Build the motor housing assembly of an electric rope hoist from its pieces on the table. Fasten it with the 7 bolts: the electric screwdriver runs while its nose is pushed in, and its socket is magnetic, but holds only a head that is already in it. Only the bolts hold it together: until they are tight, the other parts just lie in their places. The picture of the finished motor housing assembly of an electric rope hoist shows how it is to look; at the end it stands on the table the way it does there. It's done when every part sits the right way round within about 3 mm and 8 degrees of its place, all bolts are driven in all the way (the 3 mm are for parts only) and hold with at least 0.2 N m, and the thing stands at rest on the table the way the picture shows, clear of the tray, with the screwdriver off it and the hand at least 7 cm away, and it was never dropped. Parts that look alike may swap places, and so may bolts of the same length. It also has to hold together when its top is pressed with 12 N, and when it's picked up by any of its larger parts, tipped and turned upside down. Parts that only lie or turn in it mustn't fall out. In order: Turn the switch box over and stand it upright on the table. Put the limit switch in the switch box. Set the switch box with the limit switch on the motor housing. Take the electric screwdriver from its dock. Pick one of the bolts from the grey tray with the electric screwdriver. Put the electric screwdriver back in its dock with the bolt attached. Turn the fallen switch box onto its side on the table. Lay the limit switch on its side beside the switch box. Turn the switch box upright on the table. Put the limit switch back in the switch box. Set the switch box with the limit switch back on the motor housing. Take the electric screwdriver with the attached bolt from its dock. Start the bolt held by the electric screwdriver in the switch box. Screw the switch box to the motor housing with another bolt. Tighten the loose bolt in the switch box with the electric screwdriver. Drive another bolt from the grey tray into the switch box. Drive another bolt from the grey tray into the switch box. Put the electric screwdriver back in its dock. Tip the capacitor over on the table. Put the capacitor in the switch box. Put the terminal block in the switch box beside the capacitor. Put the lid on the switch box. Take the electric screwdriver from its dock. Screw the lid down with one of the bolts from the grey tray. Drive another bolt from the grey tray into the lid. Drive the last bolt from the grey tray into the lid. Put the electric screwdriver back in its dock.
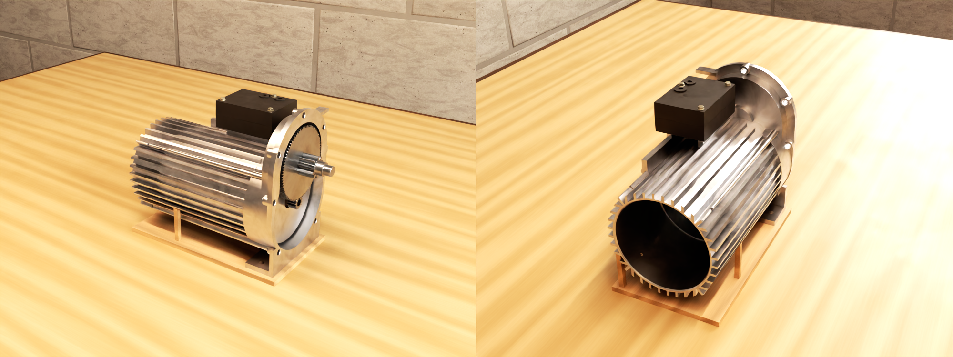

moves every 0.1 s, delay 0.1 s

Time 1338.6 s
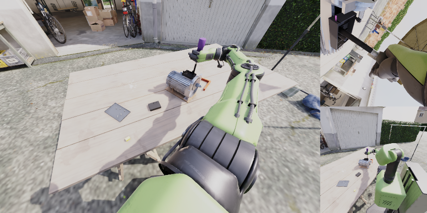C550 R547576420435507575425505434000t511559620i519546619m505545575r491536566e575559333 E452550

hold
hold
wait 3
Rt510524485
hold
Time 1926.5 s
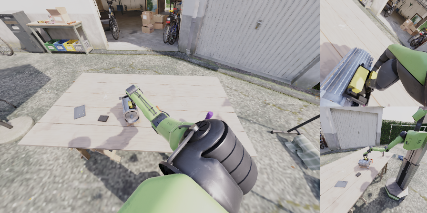C550 R442659398496600505466494594010t515530624i515564625m507545563r490542557e501615319 E452550

R500501500500500500500
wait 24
Ri501492498
hold
hold
hold
hold
hold
Rt501504499i501495499
Rt500501500i500499500
Rt500501500i500499500
Rt500501500i500499500
Rt500501500i500499500
hold
hold
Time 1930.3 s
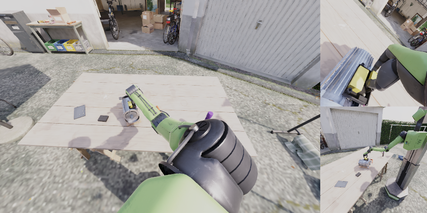C550 R442659398496600505466494594011t515529624i515565626m507545563r490542557e501615319 E452550

hold
Rt500502499i500498499
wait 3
Rt500501500m499498511r500498509
Rt501504499i501495499m499498510r500498508
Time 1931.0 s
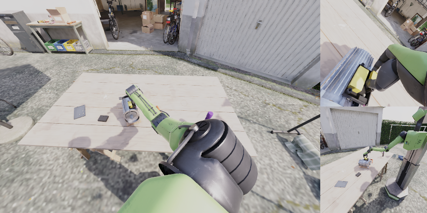C550 R442659398496600505466494594011t515529624i515565625m507545563r490542557e501615319 E452550

Rt500507498i501493498m500500503r500500503
Rm500500497r500500497
Rr500500497
Rt501506499m500500497r500500497
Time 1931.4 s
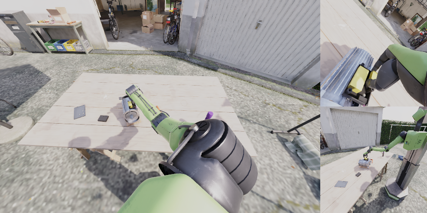C550 R442659398496600505466494594009t515530624i515564625m506543570r490541562e501615319 E452550

Rm500500497r500500497
Rm500500497r500501497
Ri501494499m500501497
Rr500501499
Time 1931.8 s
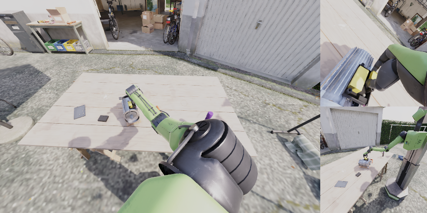C550 R442659398496600505466494594009t515530624i515564625m506543566r490541558e501615319 E452550

Rr500501499
Rt501505499i501495499
Rt500504499i500496499
Rt500503499i500497499m500500501r500500501
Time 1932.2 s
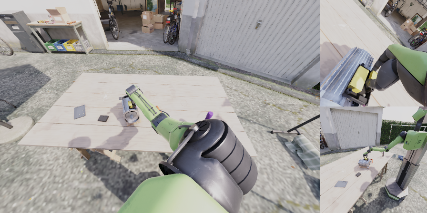C550 R442659398496600505466494594009t515530624i516564625m506544564r490542557e501615319 E452550

Rm500500502r500499502
Rt500502500m500500503r500499503
Rt501504499i501496499
Rt501506499i501494499m500500501r500501500
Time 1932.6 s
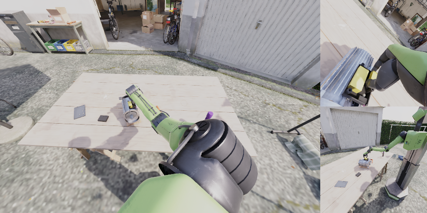C550 R442659398496600505466494594010t515529624i515564625m506544566r490541559e501615319 E452550

Rm500500499r500501499
Rt500507498i500493498m500500498r500501498
Rt500506499
Rt500504499i500495499
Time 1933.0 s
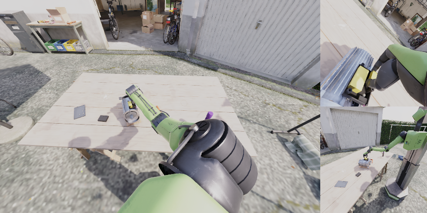C550 R442659398496600505466494594009t515530624i515564625m506544565r490543558e501615319 E452550

Ri500497499m500500501r500499501
Rt500504499m500500502r500499502
Rt500503500i500498500m500500503r500499502
Ri500497500r500499502
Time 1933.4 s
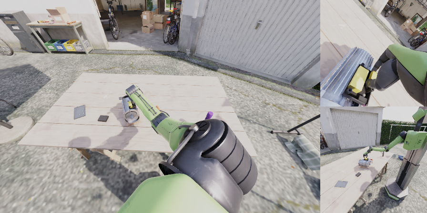C550 R442659398496600505466494594009t515530624i515565625m507544566r490542559e501615319 E452550

Rt500504499i501495499r500500501
hold
Rt500503499i501496499m500500501r500500501
Ri500497500m500500502
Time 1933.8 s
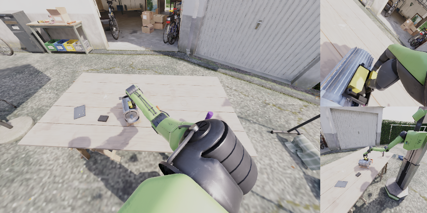C550 R442659398496600505466494594009t515530624i515564625m507544568r490541560e501615319 E452550

Rt500502500i500498500m500500502r500499502
Rm500500502
Rm500500502r500500502
hold
Rm500500502
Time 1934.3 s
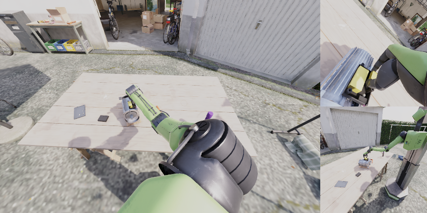C550 R442659398496600505466494594010t515529625i515565626m507544571r490541563e501615319 E452550

Rr500500501
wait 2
Rt500501499
Ri500498499
Rr500500501
Rt500502500
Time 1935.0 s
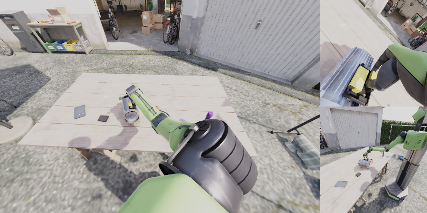C550 R442659398496600505466494594010t515529624i515565625m507544572r490541564e501615319 E452550

Rt500504500i500498500
Rt501507499i501495499m500500499r500500498
Rt501505499m500500497r500500497
Rt500503499i500496499
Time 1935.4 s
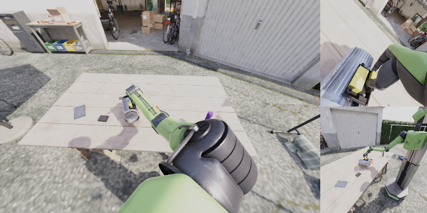C550 R442659398496600505466494594009t515530624i515565626m507544572r490541564e501615319 E452550

Ri500497499
Rt500502500m499500500
Ri500498500m499500501r500500501
Rm500500502
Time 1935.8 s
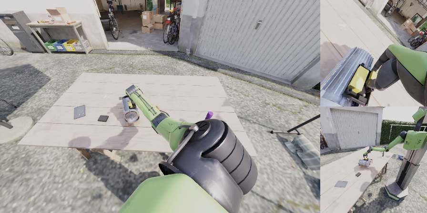C550 R442659398496600505466494594010t515529625i515564625m506544570r490541562e501615319 E452550

hold
Rt500502499r500500501
Rm500500501
Rr500500501
hold
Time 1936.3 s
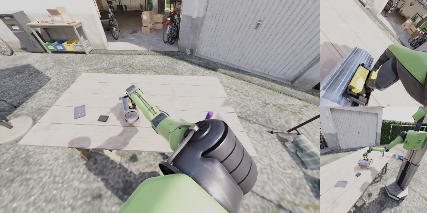C550 R442659398496600505466494594010t515529624i515565626m507544572r490541564e501615319 E452550

Rm500500501
Rr500500501
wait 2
Rt500501500
Ri500499500
Rt500500499i500501500
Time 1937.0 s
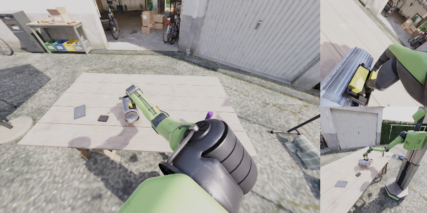C550 R442659398496600505466494594010t515529624i515565626m507543573r490541565e501615319 E452550

Rt500499500i500502500
Rt500497500i500503500
Rt500496500i500504500
hold
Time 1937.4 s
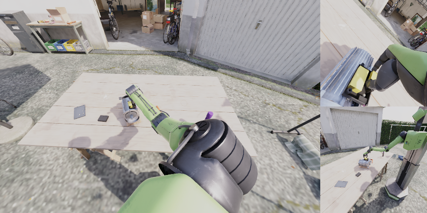C550 R442659398496600505466494594013t515528624i515567626m507543573r490541565e501615319 E452550

Rt500497500
Rt500497501
Rt499497501
Rt499497501
Rt499497500
hold
Rt498497500
hold
R500499499
R500497499t498496500
R500495500
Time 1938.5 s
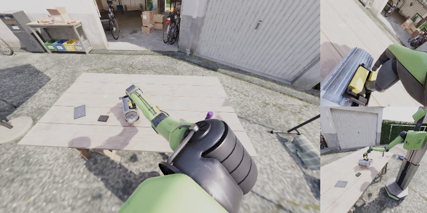C550 R442659398496600505466494594017t516525624i515570626m507543573r490541565e501615319 E452550

R500491500t498497500
R501487500501500500500t497498500
R504484501501501499500
R509482503501501498500t500502500
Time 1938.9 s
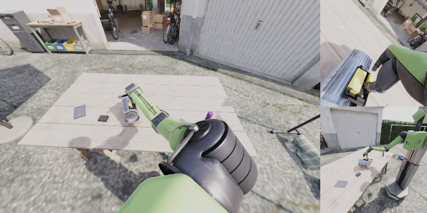C550 R442656398496600505466494594020t514522624i515570626m507543573r490541565e501615319 E452550

R516478505502502498500t501503500m500500501
R520478506502503497500i500499499r500500501
R514486505
R504495502t501501500
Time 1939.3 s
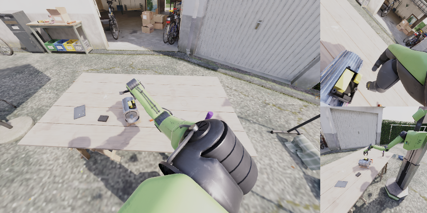C550 R449647400500600508469492595017t514524624i515570626m507543574r490541565e505614321 E452550

hold
hold
R501500500501500500500
hold
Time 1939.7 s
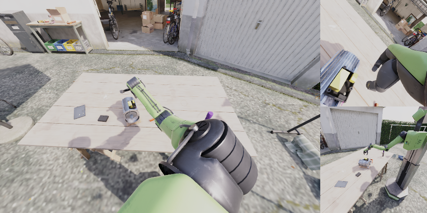C550 R450645401501600508470492595016t515525624i515569625m507543574r490541566e506614321 E452550

R500500499500500500500
hold
hold
hold
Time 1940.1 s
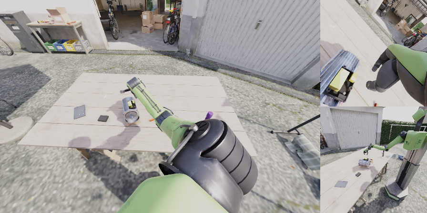C550 R450646401500600509469492595016t515525624i515569625m507543574r490541566e506614321 E452550

hold
hold
hold
R500500500
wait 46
R500497500
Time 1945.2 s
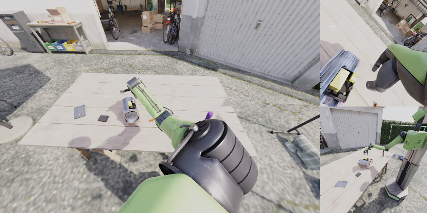C550 R450646401500600509469492595016t515525624i515569625m507543574r490541566e506614321 E452550

R500492500
R500489500e500491501
R500493500
hold
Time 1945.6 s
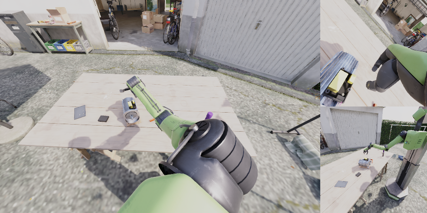C550 R450644401500600509470492595016t515525624i515569625m507543574r490541566e506615322 E452550

hold
hold
hold
hold
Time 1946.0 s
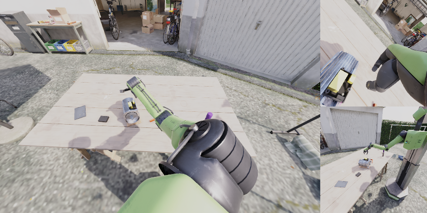C550 R450644401501600509470492595016t515525624i515569625m507543574r490541566e506614321 E452550

hold
R499500500t500502500i500498500
R494501498500499501500t500505499i500496499
R488503496499498501500t501515496i502486496m500500498r500500498
R487507495499498501500t502523493i503478493m500500497r500500497
R489510495499498501500m500500497r500500497
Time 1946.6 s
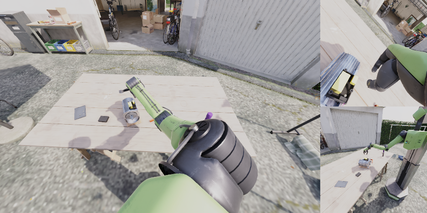C550 R447645400499600508468492594007t515532623i516563623m507543573r490541565e504614321 E452550

R492514496499499501500t499487504i498512505m499500502r500499502
R493516498499499502500i498514505m499500502
R495521498t499487503m500500502
R497522499m500500501
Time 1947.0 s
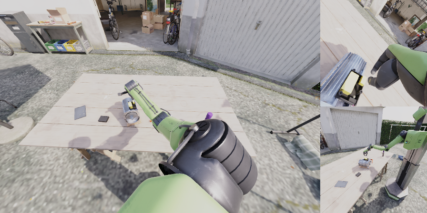C550 R443651398497600506466493594006t515532624i516562625m506544573r490540565e502615320 E452550

R499515499
R500505500500500500500
hold
hold
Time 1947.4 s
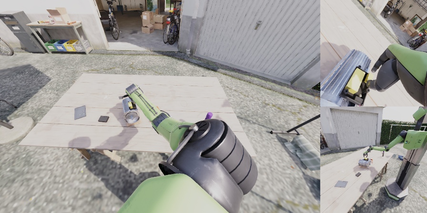C550 R443657398497600506466493594013t515527624i515566626m506544574r490540566e502615319 E452550

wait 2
R499499499
R499498498
hold
R500500500500500500500
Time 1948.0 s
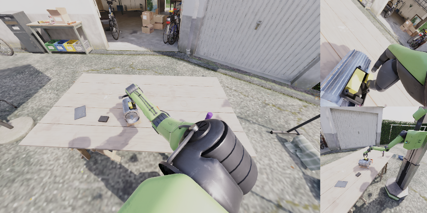C550 R442657398496600506466493594013t515527624i515566626m506544574r490540566e502615318 E452550

R500500500
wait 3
R500501500
hold
hold
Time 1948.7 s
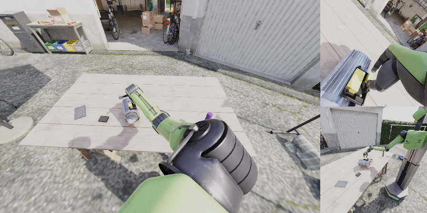C550 R443657398496600506466493594013t515527624i515566626m506544574r490540566e502616318 E452550

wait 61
R500499500
R500494500e500494500
R500486500e500486500
R500480500e500479500
R500478500e500477500
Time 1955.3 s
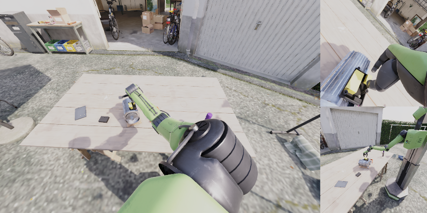C550 R442657398496600506466493594013t515527624i515566626m506544574r490540566e502615318 E452550

R500481500e500479500
R500487500
hold
hold
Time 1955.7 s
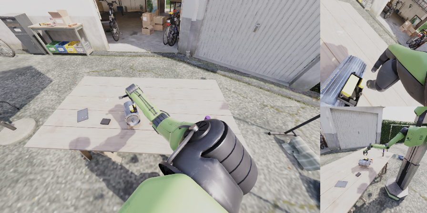C550 R442657398496600506466493594013t515527624i515566626m506544574r490540566e502615319 E452550

hold
hold
hold
hold
Rt500499500i500502500m500500501
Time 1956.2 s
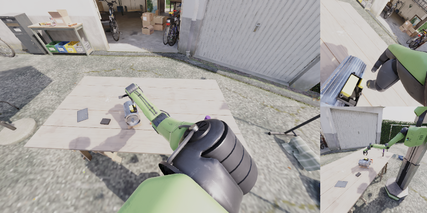C550 R442656398497600506466493594013t515527624i515566626m506544574r490540566e502615319 E452550

Rt500491502i500512502m500501510
Rt500477502i501525501m499514534
Rt500470500i504531499m498537546
Rt500471497i508526497m500553536
Rm501542514
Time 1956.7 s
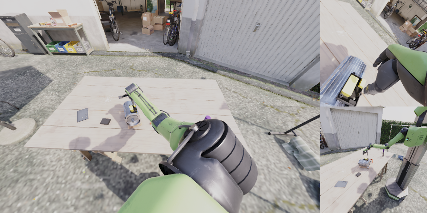C550 R442656398497600506466493594054t515506626i517591627m505558611r490540566e502615319 E452550

Rm502527502
hold
hold
Rm500502500
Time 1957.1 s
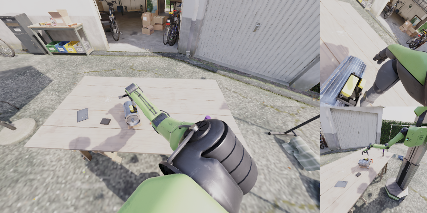C550 R442656398497600506466493594096t515488623i523605624m506605625r490540566e502615319 E452550

R502500501501500500500t500509501i500493501m500495500
R509499507503500500500i500487501m500488500
R518497514506501501500t500507501i500494500m500488500
R527495520510501501500t500506500i500496500m500495500
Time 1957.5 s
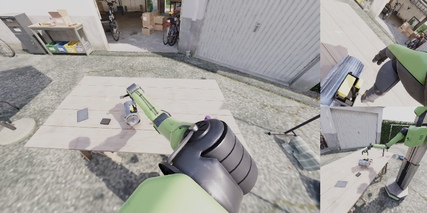C550 R445656400497600509466490594085t515496624i523595626m506597625r490540566e503616319 E452550

R534494524513500501500t500505501
R537492525514500501500t500513501i500493501m500496500r500501498
R538489524515499501500t501521500i500489500m500490499r500500497
R537484523516497501500t501519499i500490500m500490499r500500497
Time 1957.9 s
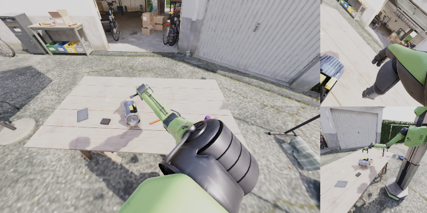C550 R460653411495596528467472590069t515507625i523590626m506592625r490540565e516617320 E452550

R534480521516496500500t500490499i500505499m500503500r500500502
R532477517516494500500
R528475513516493500500
R524474508515491499500m500502500
